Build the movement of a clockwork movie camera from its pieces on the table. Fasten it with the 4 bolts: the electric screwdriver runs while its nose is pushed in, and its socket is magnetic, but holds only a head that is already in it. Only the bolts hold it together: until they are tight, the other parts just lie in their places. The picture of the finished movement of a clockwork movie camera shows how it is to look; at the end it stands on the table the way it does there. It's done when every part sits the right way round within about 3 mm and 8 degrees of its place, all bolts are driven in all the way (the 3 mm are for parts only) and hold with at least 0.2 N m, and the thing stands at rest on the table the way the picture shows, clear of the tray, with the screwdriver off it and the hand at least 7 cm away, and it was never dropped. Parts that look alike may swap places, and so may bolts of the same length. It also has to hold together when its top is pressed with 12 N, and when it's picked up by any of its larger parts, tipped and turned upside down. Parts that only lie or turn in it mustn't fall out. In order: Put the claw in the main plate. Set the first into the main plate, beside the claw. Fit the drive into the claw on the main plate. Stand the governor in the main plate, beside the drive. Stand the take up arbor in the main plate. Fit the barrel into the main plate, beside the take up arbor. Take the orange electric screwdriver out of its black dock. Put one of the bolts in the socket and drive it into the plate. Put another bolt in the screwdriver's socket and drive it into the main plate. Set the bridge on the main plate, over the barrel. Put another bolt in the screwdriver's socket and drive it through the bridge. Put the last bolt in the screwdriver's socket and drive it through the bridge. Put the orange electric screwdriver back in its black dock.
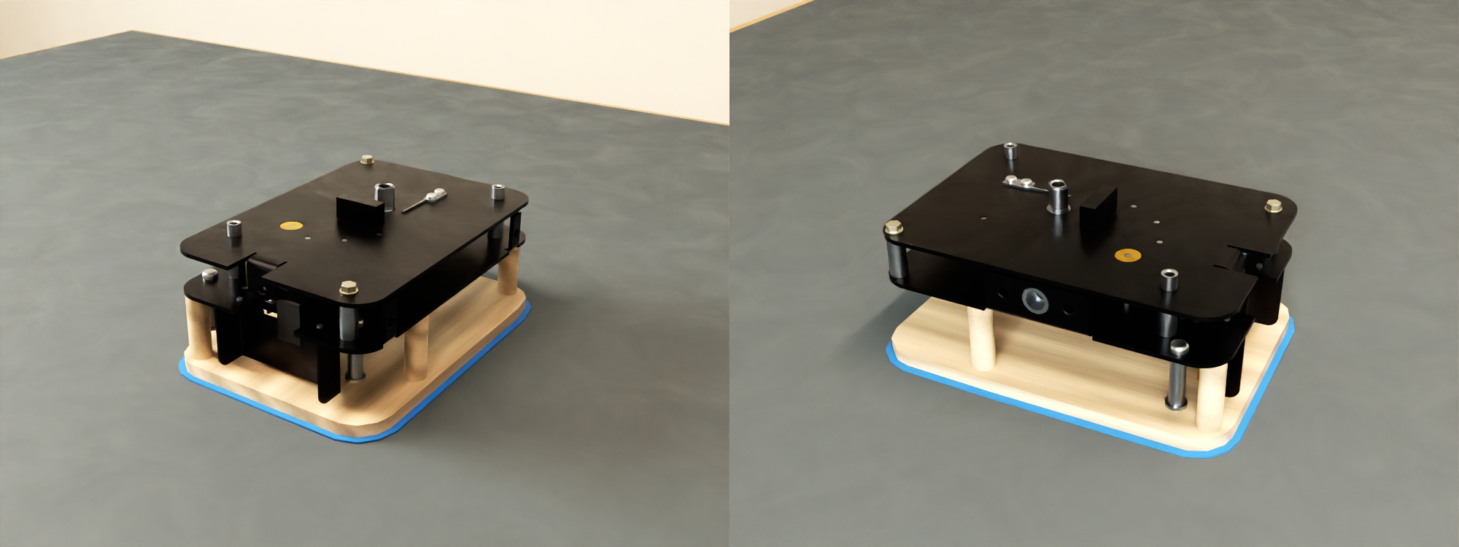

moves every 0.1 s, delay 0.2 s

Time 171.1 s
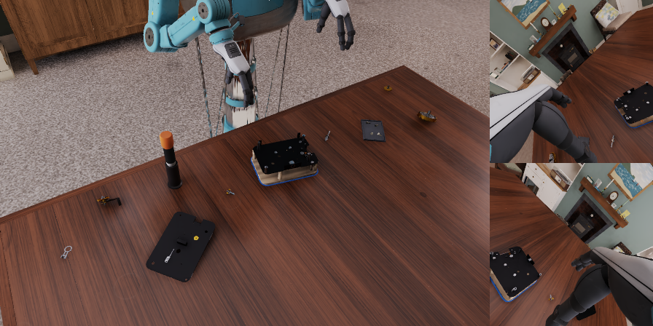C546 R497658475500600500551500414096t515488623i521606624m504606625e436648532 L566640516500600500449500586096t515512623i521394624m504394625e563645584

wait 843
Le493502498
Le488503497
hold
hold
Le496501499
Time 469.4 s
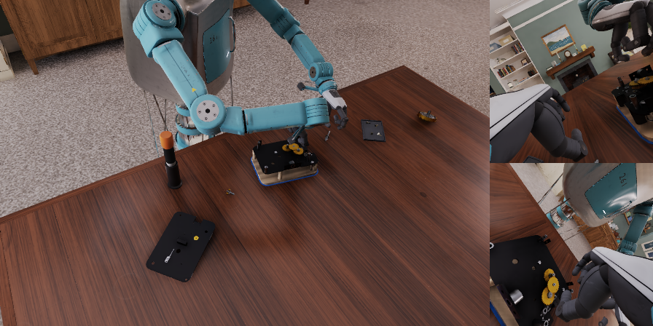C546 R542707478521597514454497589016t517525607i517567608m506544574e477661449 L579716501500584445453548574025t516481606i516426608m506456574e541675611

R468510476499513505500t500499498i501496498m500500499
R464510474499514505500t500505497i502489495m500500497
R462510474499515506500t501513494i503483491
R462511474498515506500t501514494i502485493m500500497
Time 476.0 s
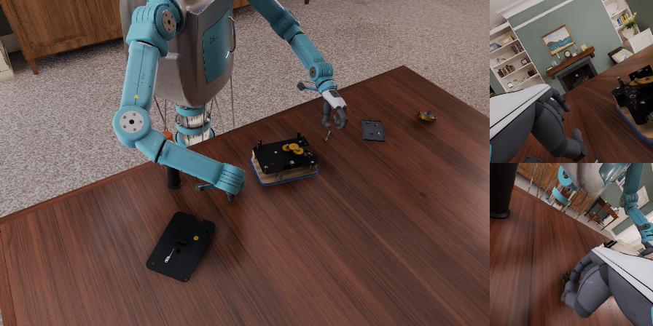C546 R493736444500600500518500598000t518538605i519553608m506544566e431661438 L579716501500584445453548574025t516481606i516426608m506456574e541675611

Rm500501498
Rm500501498
hold
hold
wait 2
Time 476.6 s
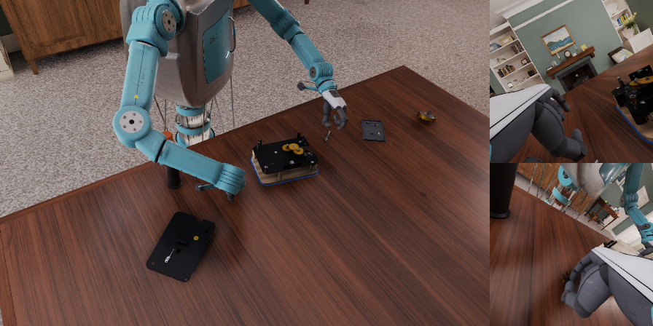C546 R493736444500600500518500598000t518538605i519553608m507545562e431661438 L579716501500584445453548574025t516481606i516426608m506456574e541675611

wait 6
Ri503486490
hold
hold
hold
R500499500 L500499500500501499500t500497500i500503500
R500493500 L499496501500503498500t501495500i501505500
R501485500 L498491502501506496500
R505477503502501501500 L496486503503510493500i501505500
R510471506504503501500 L496483504504513492500t500499500i500505500
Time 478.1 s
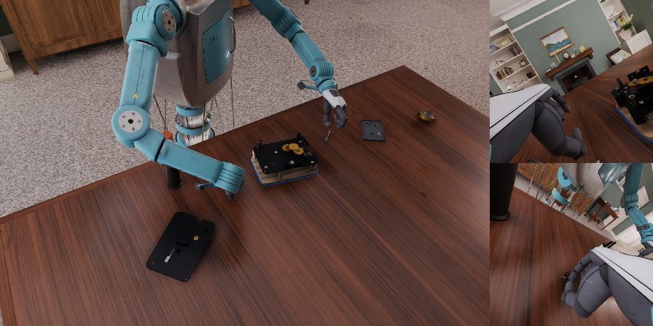C546 R493733444500600500518500598000t518538605i519553608m507545562e430659437 L578715501500584446458549576019t517477606i517430607m506456574e544672612

R516466511506506502500 L496483505504514491500t500499500e521469505
R521463516507508503500 L496482505504515490500t500497500
R525462518508509504500 L494481504504515491500t500496500
R527463519509510504500 L494481503503515491500t500499500i500501500
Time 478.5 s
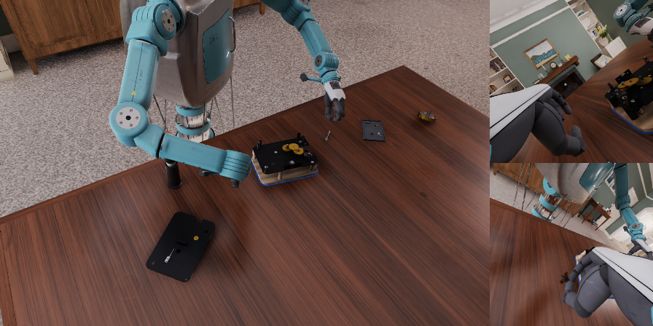C546 R499718448497600507526493596000t518538605i519553608m507545562e431656435 L576707503502587451482549585015t517475606i517434608m506456574e552660614

R528466521511511504500 L494481503503516491500t501497499i501504499m500500498
R530470522511512504500 L494481504504515490500t500494498i501507497m500500497
R532476522511512504500 L495481504504515490500t500494498i501507497m500500497
R533482523512513504500 L495481504504515491500t500500501i499497501m500500502
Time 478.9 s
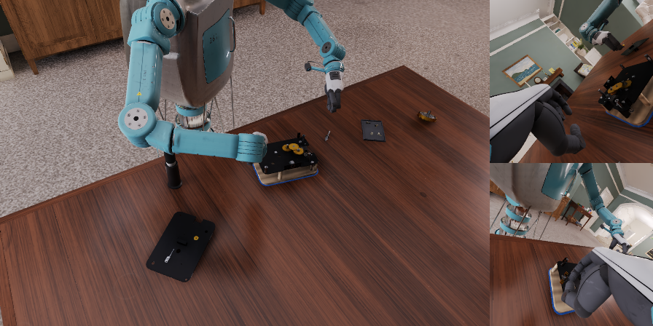C546 R511704458493597523542482589000t518538605i519553608m507545562e439658436 L574699505504589455509545589009t517471606i518438607m507456573e553657615

R533488524512513505500 L494482504504515491500m500500502
R533492524512513505500e520510507 L494482504503514490500
R534496525512513504500 L494482504503514491500m500500501
R534499524512514504500 L495484504504513492500t500501500
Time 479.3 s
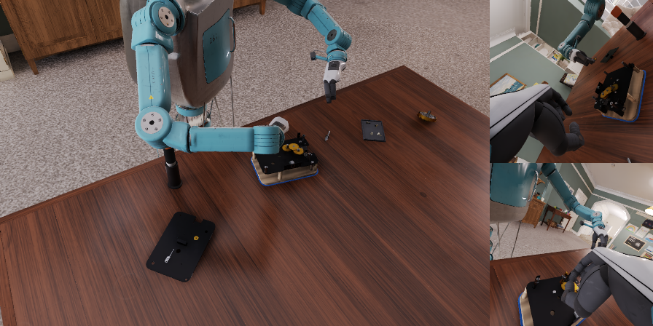C546 R526697469492591541560471575000t518538605i519553608m507545562e448662439 L571691507508590458534537586010t517471606i518435607m507456574e556653615

R533501524512514505500 L496488502503510494500
R533502524512513505500 L498492501502506496500
R533503525512513504500t501513493 L500496501501503498500
R532503526512513504500i503486489
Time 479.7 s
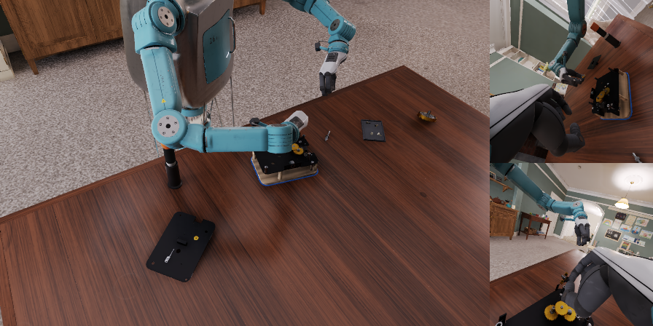C546 R541697481496582558575465556000t518538605i519553608m507545562e457668444 L570686508511591461550529581011t517471606i517435608m507456574e557649613

R532504526512514504500
R532505526511514504500
R532506526511514505500t502513493e515510518
R532507525511513505500
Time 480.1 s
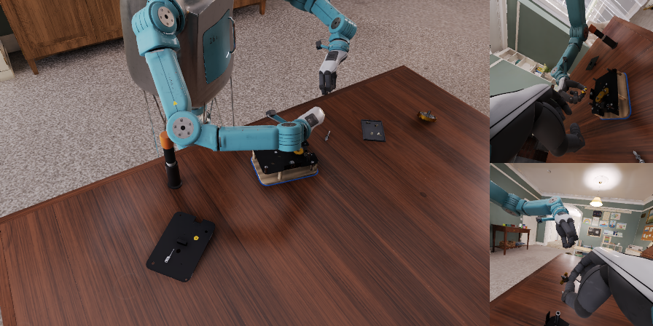C546 R555698493504570571587462533000t518538605i519553608m507545562e463674452 L570685508511591461551529581011t517472606i517435608m507456574e557649613

R530507523511512504500
R526507520510511503500
R518506514507509502500
R511504509504506502500
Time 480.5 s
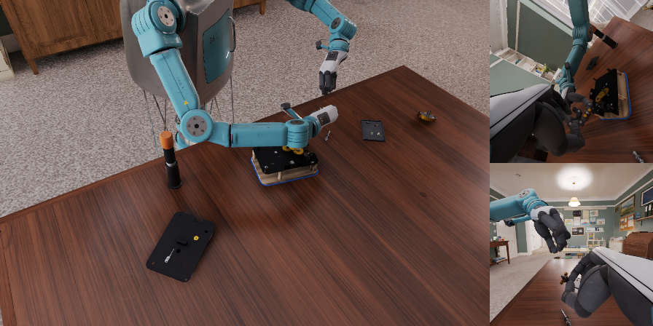C546 R569700503512558581593465511000t518538605i519552608m507545562e470678461 L570686508511591461551529581011t517472606i517435608m507456574e557648613

R506501504
R502500501
hold
Rt502513494
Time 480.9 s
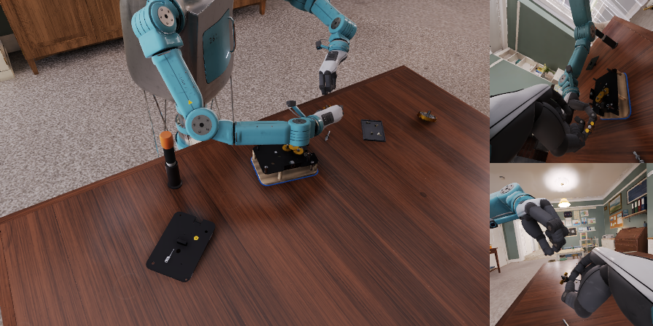C546 R572701506516555582594466505000t518538605i519552608m507545562e472679463 L570686508511591461551529581011t517472606i517435608m507456574e557648613

hold
hold
hold
hold
hold
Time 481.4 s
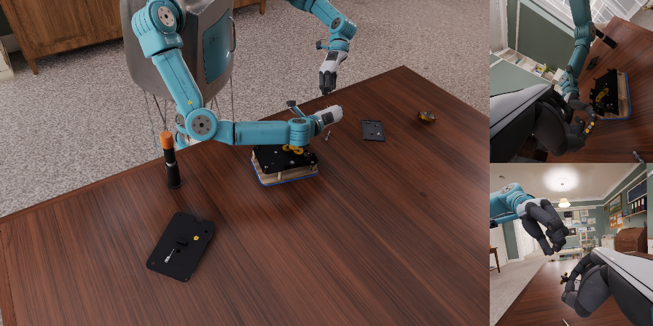C546 R572701506516555582594466505000t518538606i519553608m507545562e471679463 L570686508511591461551529581011t517472606i517435608m507456574e557648613

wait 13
Rt502512494
hold
hold
hold
hold
hold
hold
hold
hold
hold
hold
Ri503485488
hold
hold
L499502500497501498500
L499505500495502496500
L499509500492504493500
L499511500489505490500
L499513501487505489500
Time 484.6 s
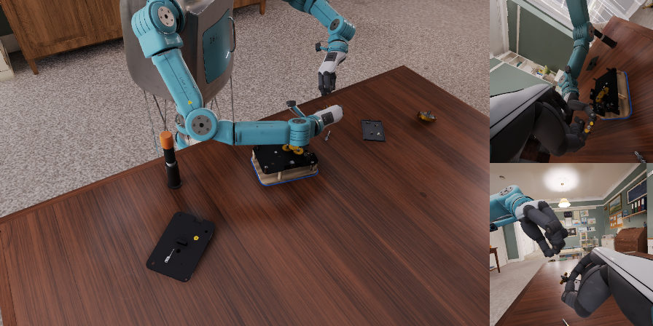C546 R572701506516555582594466505000t518538606i519553608m507545562e471679463 L570687508514589456554531578011t517472606i517435608m507456574e556652615

L499513500487506489500
L499513500489505490500
L500511499491504492500
L501510497494502495500
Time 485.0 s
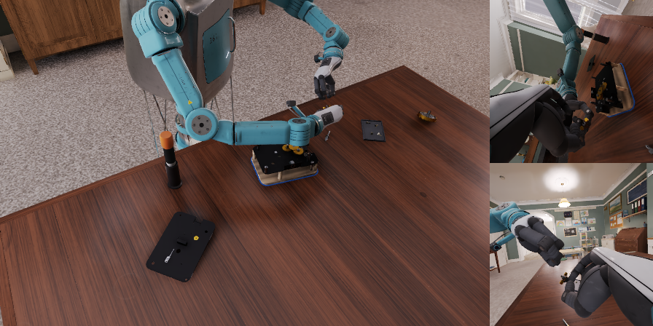C546 R572701506516555582594466505000t518538606i519553608m507545562e471679463 L569692508522576439566535567011t517472606i517435608m507456574e551662618

L501509494497501497500
L502508493
L503506494
L502504496
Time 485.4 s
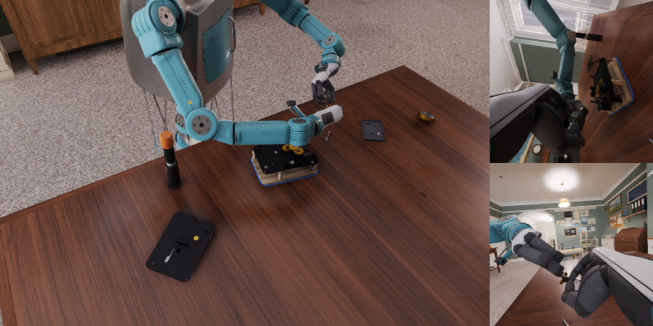C546 R572701506516555582594466505000t518538606i519553608m507545562e471679463 L570696506526570433570535563011t517472606i517435608m507456574e548666616

hold
hold
hold
Le485520493
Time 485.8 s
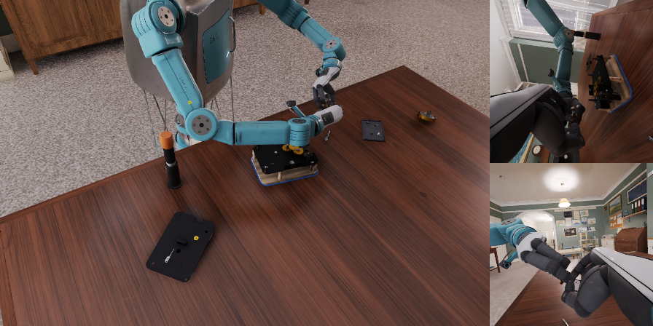C546 R572701506516555582594466505000t518538606i519553608m507545562e471679463 L571697505526570433570535563011t517472606i517435608m507456574e548666615

hold
L499502501500500500500
hold
L500500500
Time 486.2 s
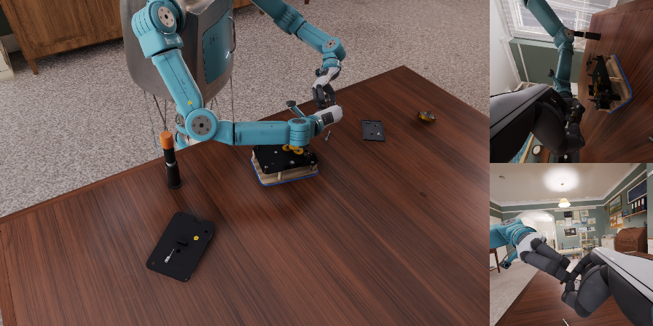C546 R572701506516555582594466505000t518538606i519553608m507545562e471679463 L570697504526569433570535562011t517472606i517435608m507456574e544672613

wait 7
Lt500496500i500504500
Lt500495500i500505500
hold
Li500505500
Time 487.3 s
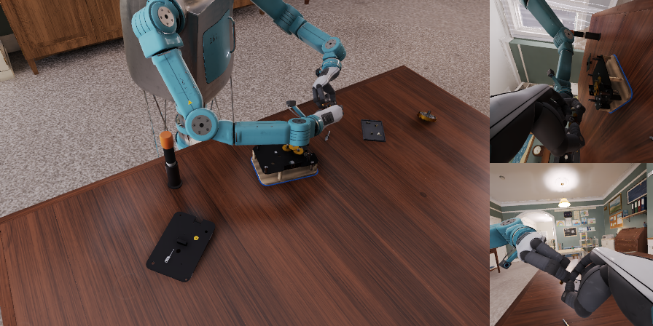C546 R572701506516555582594466505000t518538606i519553608m507545562e471679463 L570697504526569433570535562007t517469606i518437608m507456574e544671613

Rt503512495 Lt500503500i501505500
Li501505500
Li501505500
Rt502512494 Li500505500
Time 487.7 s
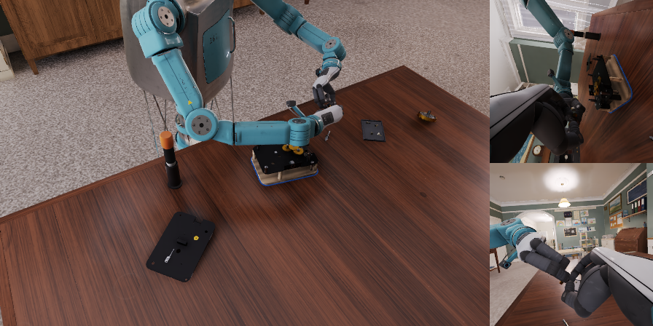C546 R572701506516555582594466505000t519538606i519552608m507545562e471679463 L570697505526569433570535562005t517469606i519443608m507456574e544671613

Lt500498499i500501499m500500499
Lm500500497
hold
Lt500497499i500502499m500500497
Lt500498500m500500497
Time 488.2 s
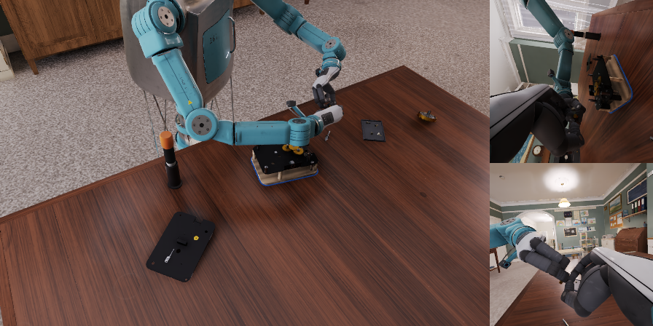C546 R572701506516555582594466505000t519539606i519553608m507545562e471679463 L570697505526569433570535562004t517469606i519445607m507456573e544671613

hold
Lm500500498
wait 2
Rt501507497i502490493
Rt500501500i500498499
Rt500499500i500501500
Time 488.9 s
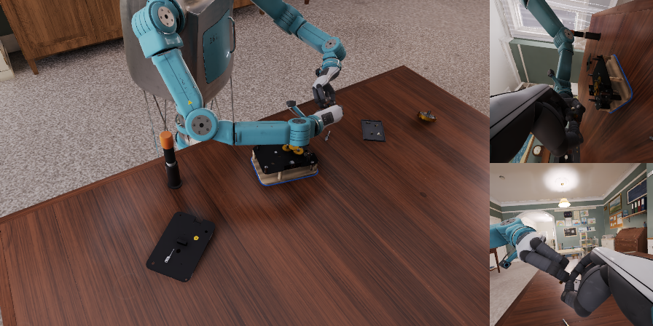C546 R572701506516555582594466505000t519538606i519553608m507545562e471679463 L570697505526569433570535562002t517468606i519444608m507456569e544671613

Rt500498500i500502500 L500500500
Rt500498500i500502500
Rt500497501i500503500
Rt500493500i499508500m500499503
Rm500499506
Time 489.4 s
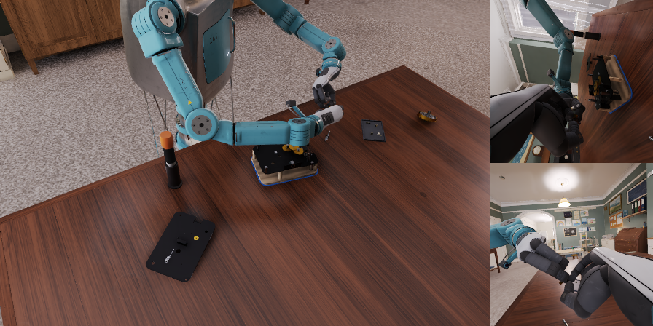C546 R572701506516555582594466505000t519536606i519555608m507545562e471679463 L570697505526569433570535562002t517468606i519444608m507456569e544672613

Rt499497500
Rm500500506
Rm500500506
Rm500500505
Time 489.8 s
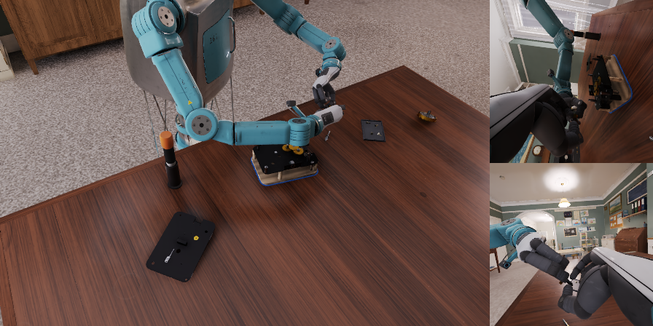C546 R572701506516555582594466505007t518531606i518562608m507544568e471679463 L570697505526569433570535562002t517468606i519444608m507456569e544672613

hold
Rm500500502
hold
hold
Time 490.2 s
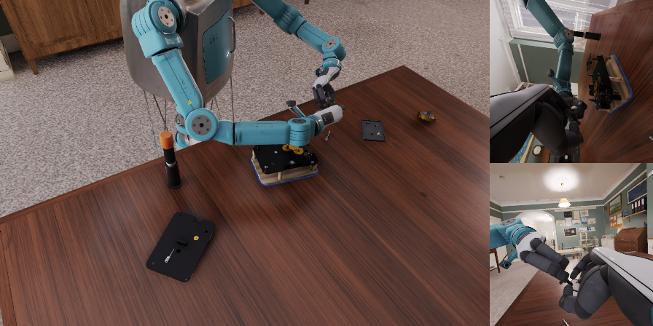C546 R572701506516555582594466505007t518531607i518562608m507543574e471679463 L570697505526569433570535562002t517468606i519444608m507456569e544672613

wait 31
R500499498 L501500502501499501500
R499495493 L502500506503499502500
R497490489499500499500 L504500511506498503500
R495483490498499499500 L506500516510496505500
R493478499497497498500 L507501520513495506500
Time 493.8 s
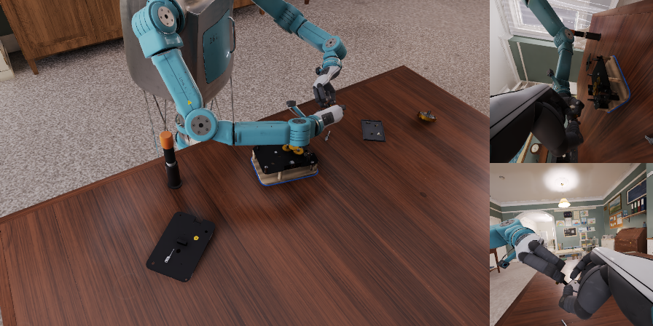C546 R571699503516555582594466505007t518531607i518562608m507544574e471678462 L571697507525573436568534565002t517468606i519444608m507456569e545670615

R493476517495494496500e499491490 L507501523514495506500
R492475532493492494500 L508501524514495506500
R491472538492492493500 L508502523514495507500
R490472540492492493500 L507502522515495507500
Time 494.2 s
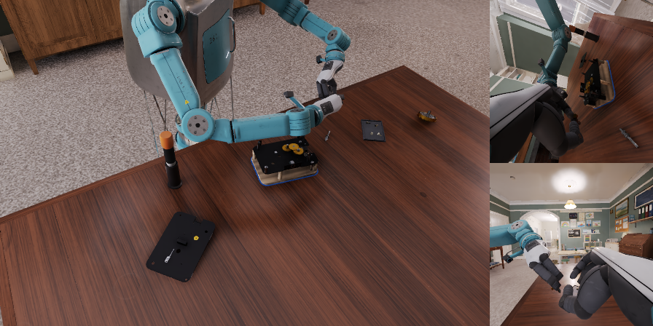C546 R568689509513561578591461515007t518531607i518562608m507543574e470675457 L575698517522586454560525576002t517468606i519444608m507456569e549664619

R491472540493491494500 L507502523515495507500
R491471539493491494500 L508503523515495507500e509484503
R491471539492491493500 L509503524514495507500t500499499i501503499
R491472539492492493500 L509502524514495507500
